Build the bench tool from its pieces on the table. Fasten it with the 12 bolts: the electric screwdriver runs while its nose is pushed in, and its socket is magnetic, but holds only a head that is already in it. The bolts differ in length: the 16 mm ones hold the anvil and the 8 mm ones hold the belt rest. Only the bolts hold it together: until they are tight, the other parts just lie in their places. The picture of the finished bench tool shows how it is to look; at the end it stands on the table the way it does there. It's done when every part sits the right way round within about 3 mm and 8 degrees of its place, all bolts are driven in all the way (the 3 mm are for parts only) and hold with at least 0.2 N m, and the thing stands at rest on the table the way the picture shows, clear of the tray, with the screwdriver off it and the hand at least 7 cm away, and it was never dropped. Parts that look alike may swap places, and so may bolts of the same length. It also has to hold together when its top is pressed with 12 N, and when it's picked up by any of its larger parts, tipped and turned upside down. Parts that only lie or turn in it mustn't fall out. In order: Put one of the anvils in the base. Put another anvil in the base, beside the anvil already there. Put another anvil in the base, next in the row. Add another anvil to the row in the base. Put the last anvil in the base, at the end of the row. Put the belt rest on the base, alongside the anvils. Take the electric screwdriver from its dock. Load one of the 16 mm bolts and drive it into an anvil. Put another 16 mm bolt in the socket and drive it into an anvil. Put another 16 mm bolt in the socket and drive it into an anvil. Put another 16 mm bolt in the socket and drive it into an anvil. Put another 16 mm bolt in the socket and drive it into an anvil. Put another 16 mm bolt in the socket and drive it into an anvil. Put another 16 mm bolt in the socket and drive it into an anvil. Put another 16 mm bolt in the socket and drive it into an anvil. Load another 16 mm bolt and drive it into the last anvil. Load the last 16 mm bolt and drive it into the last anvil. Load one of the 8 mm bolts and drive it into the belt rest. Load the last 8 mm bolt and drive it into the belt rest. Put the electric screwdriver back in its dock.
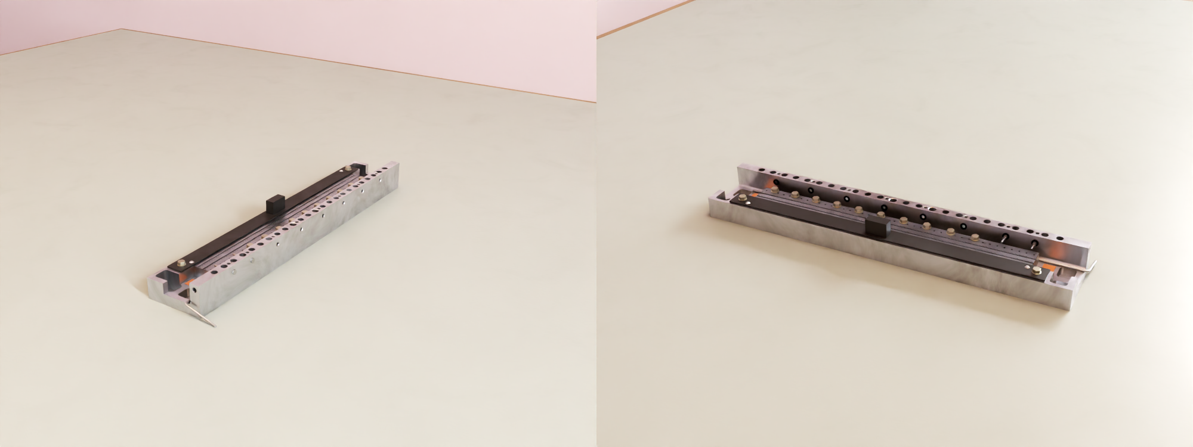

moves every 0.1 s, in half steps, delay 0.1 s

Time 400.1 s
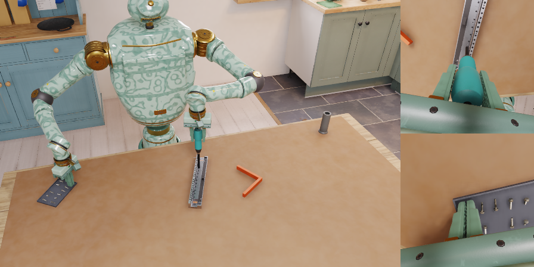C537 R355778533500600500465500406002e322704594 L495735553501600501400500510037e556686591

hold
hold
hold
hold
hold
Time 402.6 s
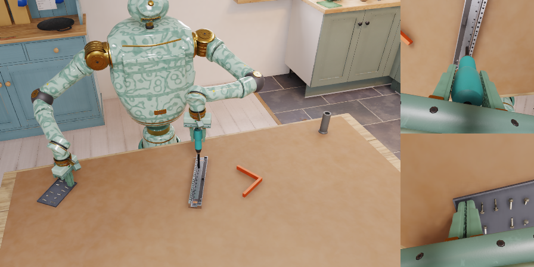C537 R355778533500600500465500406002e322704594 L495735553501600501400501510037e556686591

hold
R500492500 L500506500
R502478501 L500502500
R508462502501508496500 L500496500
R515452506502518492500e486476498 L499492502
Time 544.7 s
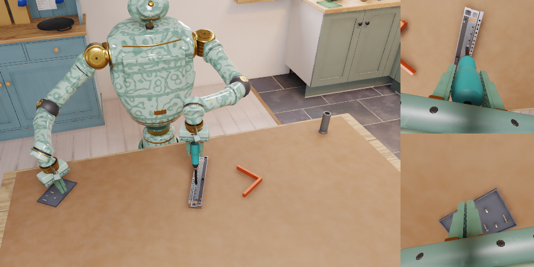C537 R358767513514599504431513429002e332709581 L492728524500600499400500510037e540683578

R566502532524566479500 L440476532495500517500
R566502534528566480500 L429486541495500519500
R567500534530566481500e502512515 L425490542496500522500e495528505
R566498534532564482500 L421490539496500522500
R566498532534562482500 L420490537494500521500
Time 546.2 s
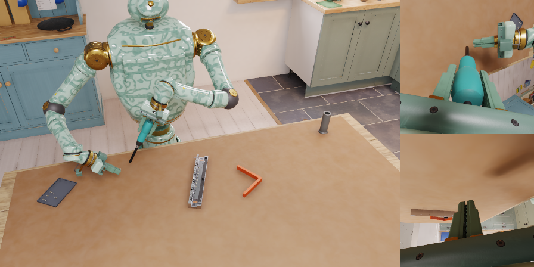C537 R410766540573566519464512593002e334717591 L439720548453587487412455513037e528699579

R514498508513512497500
R503500503504504499500
R500500500500500500500
hold
hold
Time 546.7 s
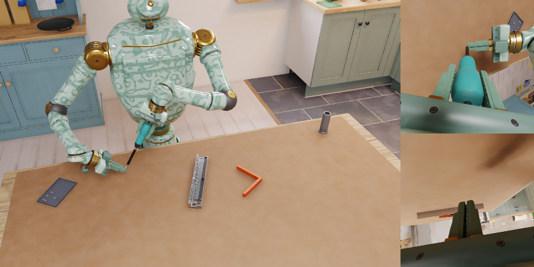C537 R414765542577561520475500597002e335718592 L438722547453587487412454513037e526701579

L502498501499500502500
R499498502
L499498502
hold
L499498502
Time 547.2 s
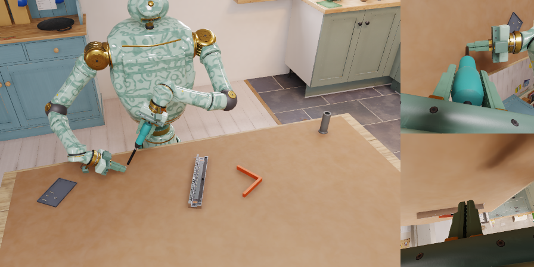C537 R414765542576561520475500597002e335718592 L438722547452587487412454513037e527701580

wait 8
L499500502
L495508503
L491512504
L491512504
L493510504
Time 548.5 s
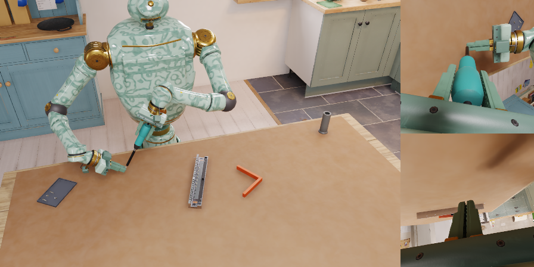C537 R414765542576561520475500597002e335718592 L436725548452587487412454513037e526703580

R500498500 L495508505
L497506503
L498506501
L498506501
L496506501
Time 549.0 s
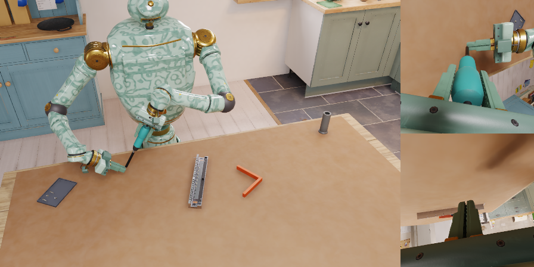C537 R414766542576562520475500597002e335718592 L435727548452587487412454513037e525704581

L494510498
L494510498
L496510501
hold
hold
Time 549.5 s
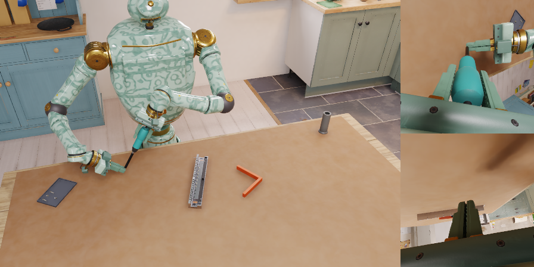C537 R414766542576562520475500597002e335718592 L434729548452586486413453513036e524705581

hold
L498504499
L498502499
L498500499
R504494501501500498490 L496500501
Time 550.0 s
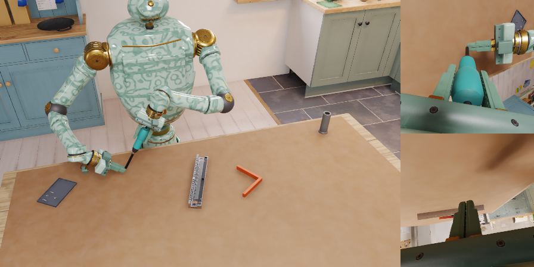C537 R414766542576562519475500597001e335718592 L434729548453587487412454513037e524705581

L497498503
L499496504
L501494502
R501496502501500498504 L502492501
hold
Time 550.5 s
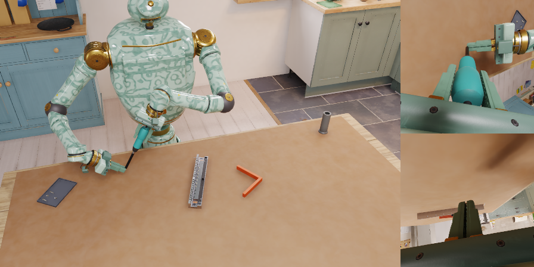C537 R414765542576562520475500597002e335718592 L435728548453587486412455513037e524705581

hold
hold
R502500501
hold
hold
L499496502
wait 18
R500500500500500500514
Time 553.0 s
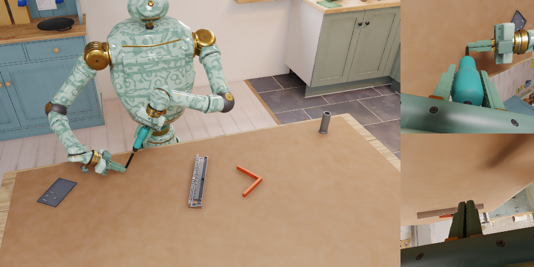C537 R414765542576561520475500597002e335718592 L435728548453587487412455513037e524704581

R500500500500500500509
hold
hold
R499498502 L502496501
R492492498 L506488502
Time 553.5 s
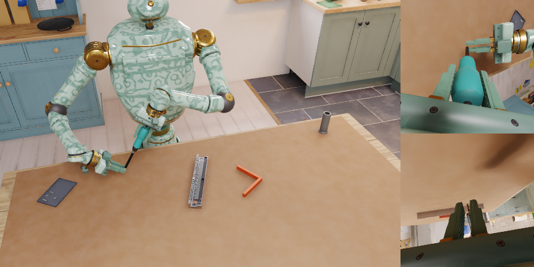C537 R414765542576561520475500597011e335718592 L434728548452587487412454513037e524705581

R483486495498498499500 L512478501
R468482489487490503500 L529472493501500496500e514480493
R452482485474480505504 L548474484503500490500
R440490484461466508500 L570482469504500485500
R432500482449456511500 L590490456506500479500
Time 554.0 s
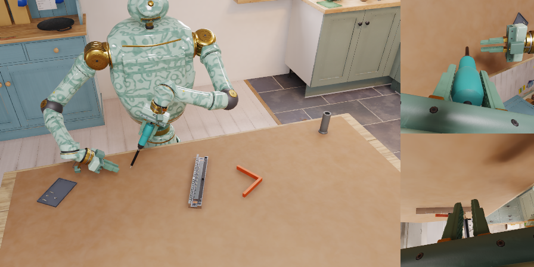C537 R406762539573566519465513593015e331714591 L442723546457589488410458512037e528700579

R428506481445450512500e486486505 L598494449506500477500
R428506483447446513500 L598494449507500475500
R430504482451444514500 L598492451507500475500
R433502478455442515503 L596492451504500476500e518462494
R433500478457440515500 L594494450504500476500
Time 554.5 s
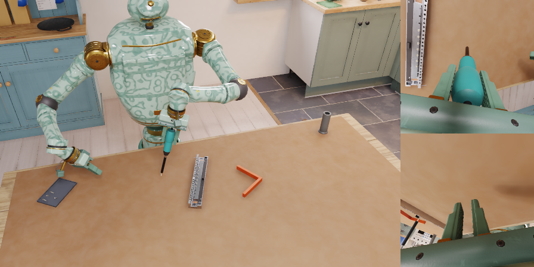C537 R387763534556582514424543550015e327710592 L468721532478597494403478510037e537687577

R431500478459440516496e494492498 L592494450507498475500
R431502480462438517500 L592496448507498475500
R430504484466436520500 L585500452504500476500
R430502484468434520500 L558516470502500486500
R428500483470432519500e498496501 L526532488500500494500
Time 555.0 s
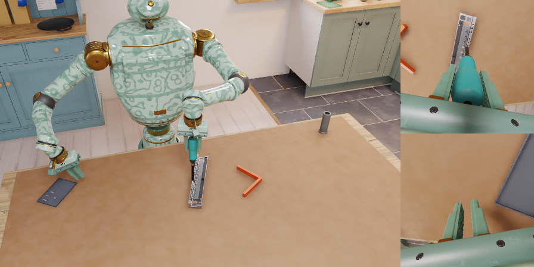C537 R368764528534593509408535483014e325707591 L492721519499600500400499509037e538679575

R430502482474432520500 L506532500
R432502482478432521500 L499520502
R431500480481430524505 L499510502
R431502480484430523500e501502496
R438512484488438522497
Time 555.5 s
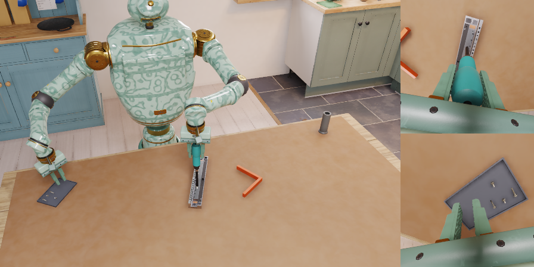C537 R349764523511599503435510424019e324705591 L493728518500600500400500509037e537682576

R449524491493448519500 L499496502
R470528496495470511500
R492528500
R502518501
R502506501
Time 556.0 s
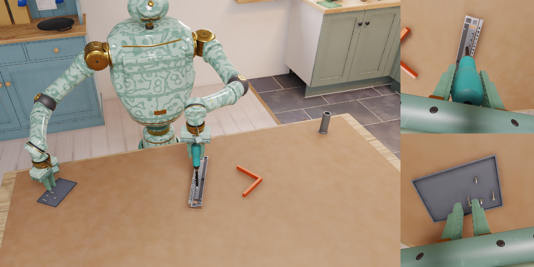C537 R340770521500600500461500408016e326708592 L493728519500600500400500509037e537682576

hold
L499498502501500498500
hold
L500496500500500500500
hold
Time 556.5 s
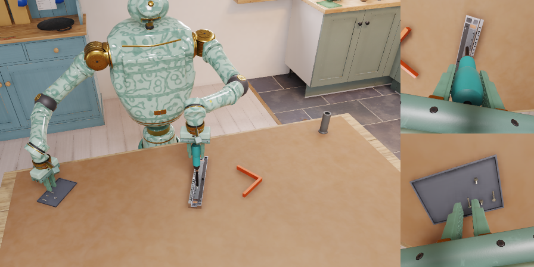C537 R340771521500600500461500408016e326708592 L493728519501600500400501509037e537682576

L499496502
hold
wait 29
L496500499
L492502498
L490502497
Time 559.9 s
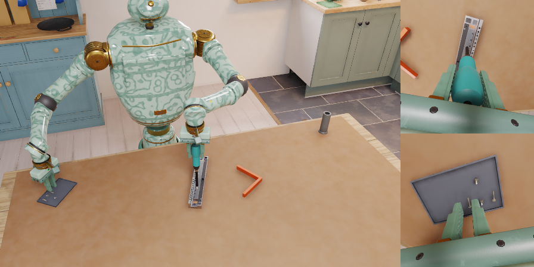C537 R340771521500600500461500408016e326708592 L493728518501600500400501509037e537682576

L490502497
L494502500
hold
L499500502
L499500502
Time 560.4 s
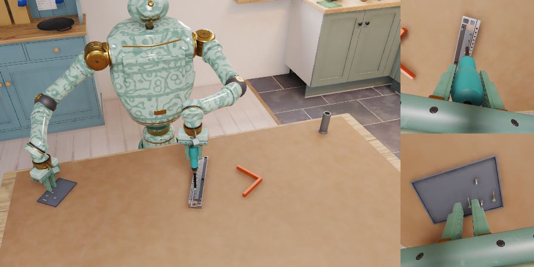C537 R340771521500600500461500408016e326708592 L491729518501600500400501509037e535683575

L499502502
L499502502
L499504502
L499504502
L499504502
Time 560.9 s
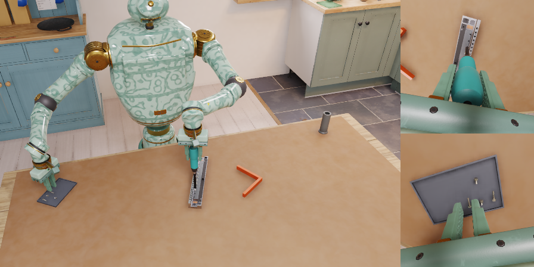C537 R340771521500600500461500408016e326708592 L491731518501600500400501509037e535684575

L499504502
hold
hold
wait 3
R499500502500500500496
R499504502 L499502502
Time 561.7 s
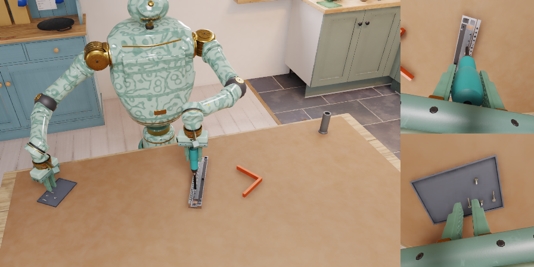C537 R340771521500600500461500408016e326708592 L491732518501600500400501509037e535684575

R500512500 L499506502e495512503
R500518500 L499510502
R500522500 L500514500
R501520498500502500500 L500512500
R501514498
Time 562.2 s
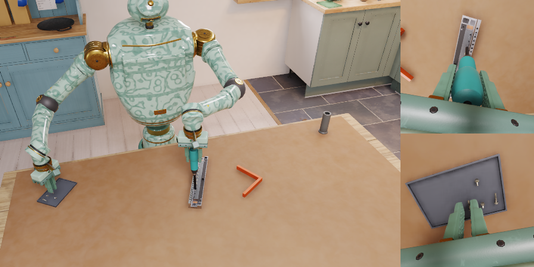C537 R340775521500600500461500408012e328710592 L491733518501600500400501509037e534686576

R501512498
R500510500
R500506500e506510502
R498502499 L501508502
R499502498
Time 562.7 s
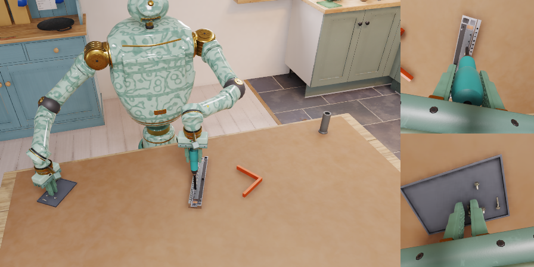C537 R340778520500600500460500408012e329712591 L491733518501600500400501509037e534686576

hold
hold
R501502498500500500503
L500508500
R500502500500500500495 L500510500
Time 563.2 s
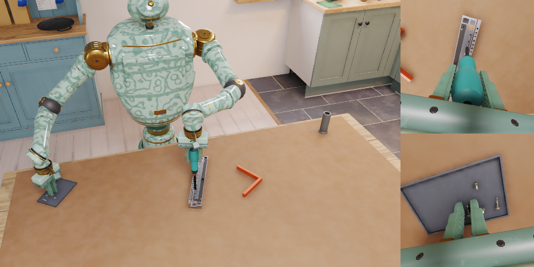C537 R340778520500600500460500408015e330713591 L491733518501600500400501509037e534687576

hold
hold
hold
hold
R500502500500500500497
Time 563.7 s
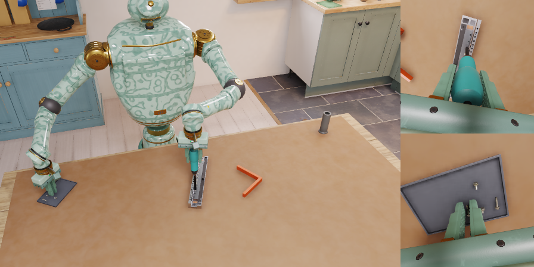C537 R340778520500600500460500408010e330713591 L491734518501600500400501509037e534687576

hold
R500502500500500500497
L499510502
hold
hold
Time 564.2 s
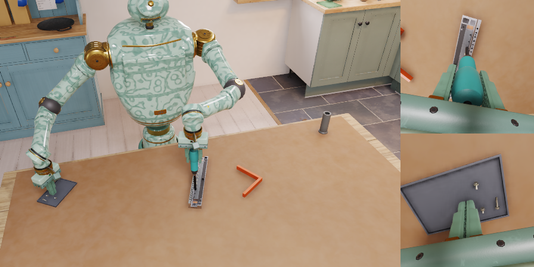C537 R340778520500600500460500408001e330713591 L491734518501600500400501509037e534687576

L500510500
hold
L499510502
hold
hold
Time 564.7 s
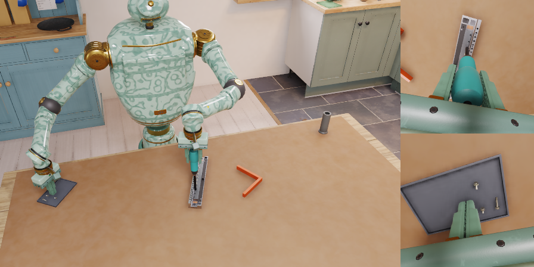C537 R340778520500600500460500408001e330713591 L491734518501600500400501509037e534687576

R502502501500500500504
L500510500
hold
L502512501
hold
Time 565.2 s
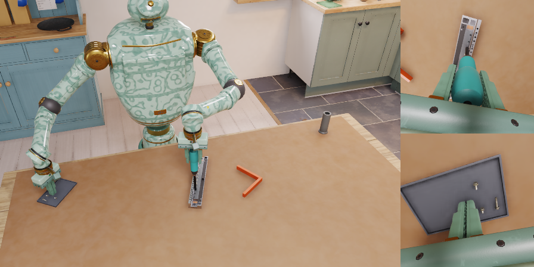C537 R339778520500600500460500408002e330713591 L491734518501600500400501509037e534687576

hold
hold
hold
hold
hold
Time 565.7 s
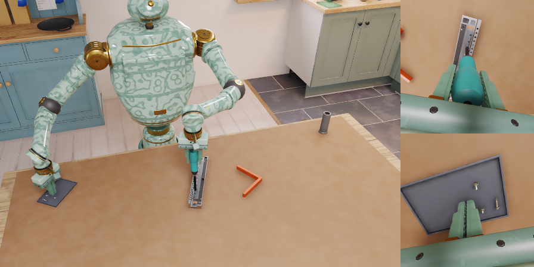C537 R340778520500600500460500408002e330713591 L491735518501600500400501509037e534687576

hold
hold
hold
hold
hold
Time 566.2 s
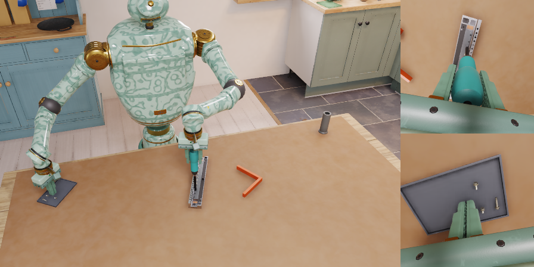C537 R340778520500600500460500408002e330713591 L491735518501600500400501509037e534687576

hold
hold
hold
hold
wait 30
R502496501 L499508502
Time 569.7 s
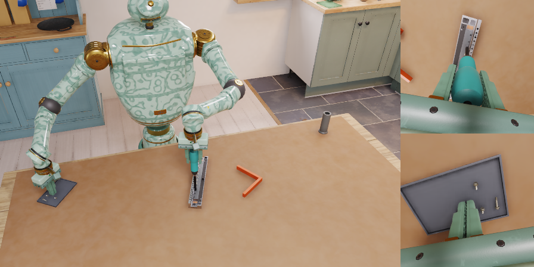C537 R340778520500600500460500408002e330713591 L491735518501600500400501509037e534687576

R502480501 L499504502
R504462501500504500500 L500500500
R509450504501510496500 L501496502
R523454508504524491500 L501488502
R546470512508546484500 L499478502
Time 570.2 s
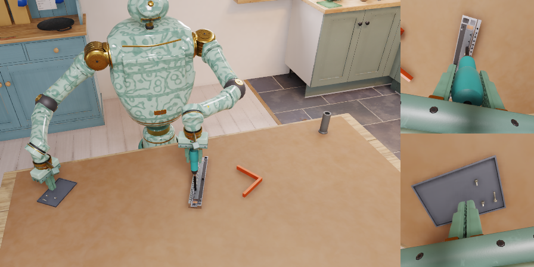C537 R341770521502600500455501411002e327709592 L491734518501600500400501509037e534687576

R564484517512562478500 L495460503
R571494521514566477500e506508502 L487450509499500502500
R573498521518566478500 L475452518498500508500
R573502521522566479500 L453466531496500515500
R573500521524566479500 L435480541495500519500
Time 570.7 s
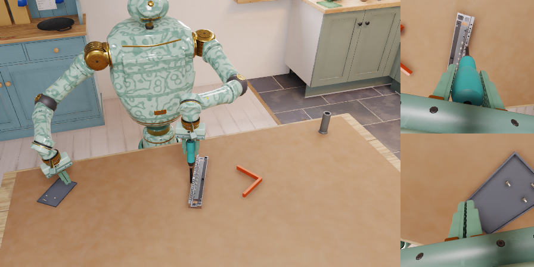C537 R359767526522597506416523451002e326709592 L487724521497600498400497509037e536681575

R572498523526564480500e509512504 L429488543496500522500
R572498525528562480500 L426490545496500522500
R572498525532562482500 L426490547494500521500
R570498525535560484500 L426490545494500521500e492532506
R571498521537558485500 L427488543494500521500
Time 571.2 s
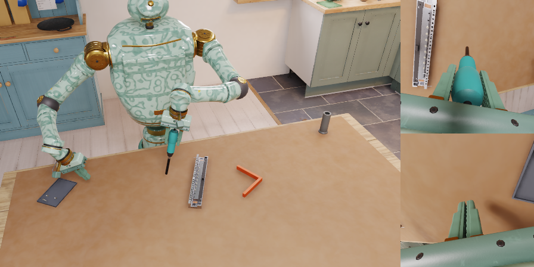C537 R378767532544589512411542515002e328711593 L467721533477597493403478510037e537685577

R573496519540556484500e516518502 L427486541494500521500
R572496519543556485500 L429486541494500521500
R572496519545554485500 L431490544494500521500
R571496521547552486500 L430490546494502521500
R571496521549550488500e517522505 L436496537495502517500
